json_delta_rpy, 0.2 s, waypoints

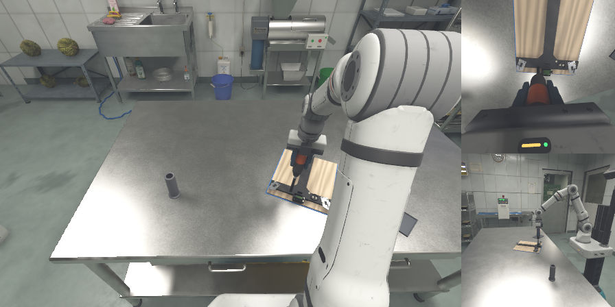R 543 -82 180, -1 1 -100, -27 -96 -1, 36. Base. Head 0 43. Camera 6 151 731, 73 1 -69, 1 -100 0

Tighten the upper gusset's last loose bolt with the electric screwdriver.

{"arm": {"position": {"x": 0.2, "y": -0.5, "z": 0.8}, "rotation": {"roll": -0.3, "pitch": -0.2, "yaw": 0.0}, "grip": 0.00}, "base": {"forward": -0.1, "left": 0.0, "turn_left": 0.0}}
